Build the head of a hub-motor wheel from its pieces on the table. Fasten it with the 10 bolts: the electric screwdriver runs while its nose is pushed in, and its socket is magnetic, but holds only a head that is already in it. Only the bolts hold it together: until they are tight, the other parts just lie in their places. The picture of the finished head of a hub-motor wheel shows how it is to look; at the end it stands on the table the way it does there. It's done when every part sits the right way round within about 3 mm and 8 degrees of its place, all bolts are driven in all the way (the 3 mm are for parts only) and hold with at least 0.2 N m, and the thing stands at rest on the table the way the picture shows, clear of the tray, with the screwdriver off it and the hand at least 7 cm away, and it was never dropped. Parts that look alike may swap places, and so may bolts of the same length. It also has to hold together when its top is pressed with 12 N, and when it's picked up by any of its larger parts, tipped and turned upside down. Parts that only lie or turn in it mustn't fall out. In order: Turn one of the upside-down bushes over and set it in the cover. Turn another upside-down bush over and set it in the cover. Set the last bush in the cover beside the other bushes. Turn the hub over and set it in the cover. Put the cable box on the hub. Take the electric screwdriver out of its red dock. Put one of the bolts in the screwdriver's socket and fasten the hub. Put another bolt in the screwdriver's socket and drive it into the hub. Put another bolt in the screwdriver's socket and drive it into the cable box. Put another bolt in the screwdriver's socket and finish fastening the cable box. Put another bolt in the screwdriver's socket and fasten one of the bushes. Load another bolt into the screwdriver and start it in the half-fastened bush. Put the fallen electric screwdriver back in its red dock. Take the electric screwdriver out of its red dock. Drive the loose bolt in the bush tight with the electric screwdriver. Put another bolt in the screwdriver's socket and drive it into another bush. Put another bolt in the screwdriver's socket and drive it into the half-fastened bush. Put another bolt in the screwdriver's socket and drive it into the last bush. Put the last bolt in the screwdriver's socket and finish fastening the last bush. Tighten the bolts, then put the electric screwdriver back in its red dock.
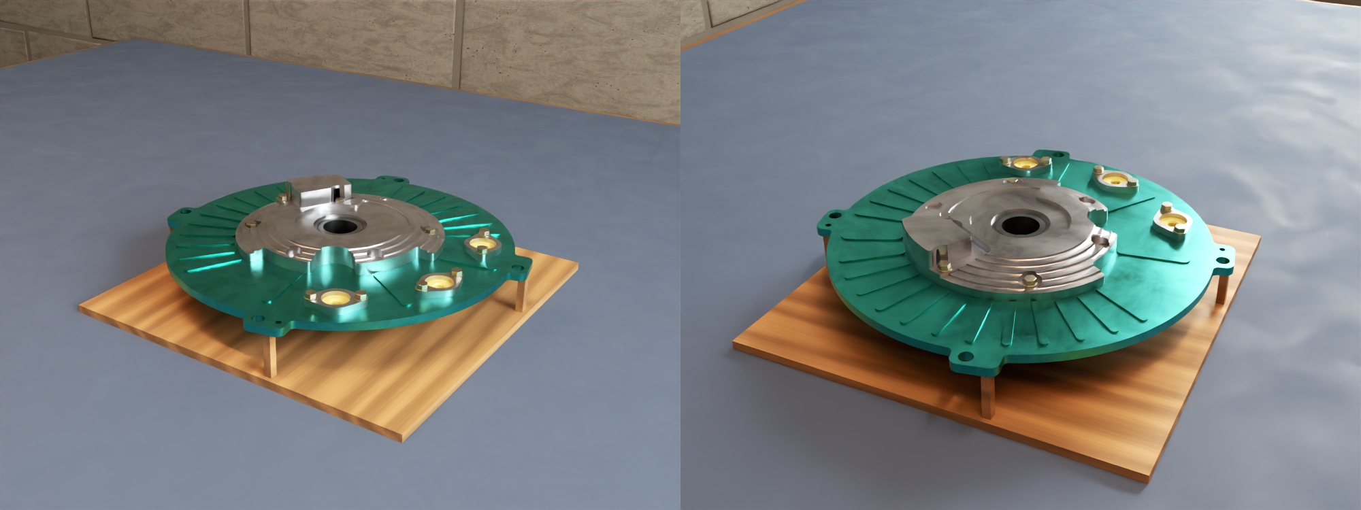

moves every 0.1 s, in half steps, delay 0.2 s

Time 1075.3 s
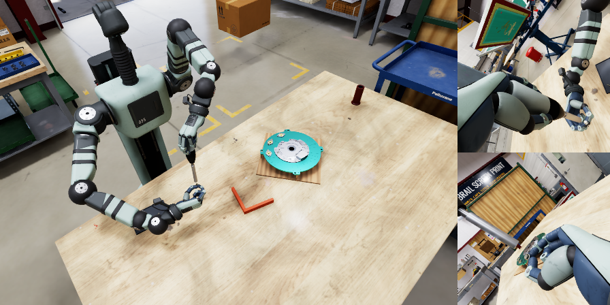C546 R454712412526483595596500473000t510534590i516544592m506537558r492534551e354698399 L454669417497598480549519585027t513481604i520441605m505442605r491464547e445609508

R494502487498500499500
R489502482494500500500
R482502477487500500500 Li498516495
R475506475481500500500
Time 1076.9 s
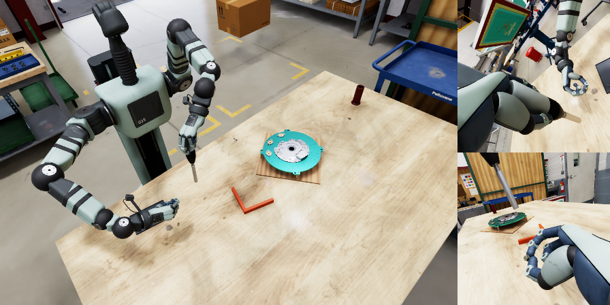C546 R430721400523549584597488481000t511536590i520542591m506537557r492535550e338671396 L454669417497598480549519585027t513481604i519441605m505442605r491464547e445609508

R463510498465494503500t506504498i500496498r500499501
R465510499467494506500t505505498
R464512501465494505500
R461512502465494505500m500500501
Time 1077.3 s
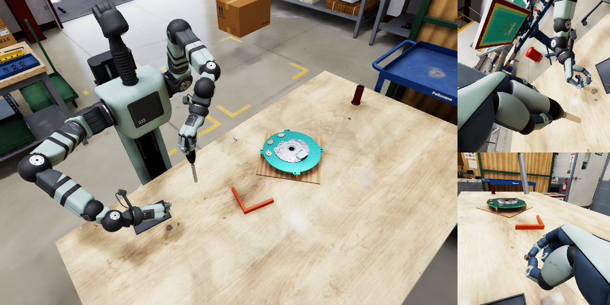C546 R420724399518572567598486488000t511535591i516544592m506537557r492535551e331659398 L454669417497598480549519585027t513481604i519441605m505442605r491464547e445609508

R461512502467494506500 Lt501471490
R464514501467494506500
R466516501466492508500
R465518505466492508500t503505498
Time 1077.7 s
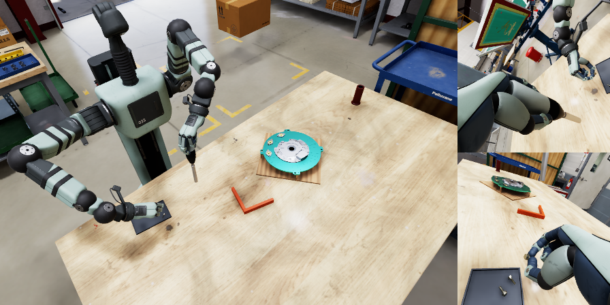C546 R413728398513586549599488495000t511535591i517544592m506537558r492534551e327654401 L454669417497598480549519585027t513481604i519441605m505442605r491464547e445609508

R463522505467492506500
R465524505468494507500
R467528506468494508500
R469534505470492509500
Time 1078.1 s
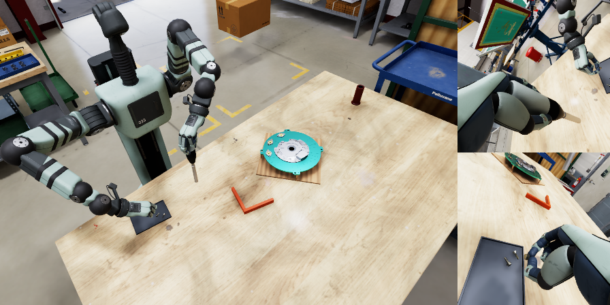C546 R404733397506596526600493503000t511535591i517544592m506537558r492534551e323648404 L454669417497598480549519585027t512481604i519441605m505442605r491464547e445609508

R473536504475494506500e496506499
R480532504480496504500
R484526503486498504500t502505498
R491516503492498504500
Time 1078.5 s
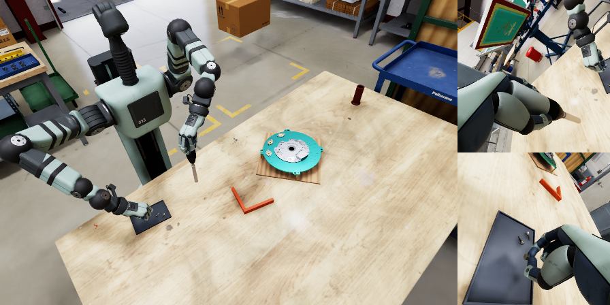C546 R398741397500600506600499509000t511535591i517544592m506537558r492534551e321647405 L454669417497598480549519585027t512481604i519441605m505442605r491464547e445609508

R497508503495498503500
Ri500495497
hold
Lt503471489
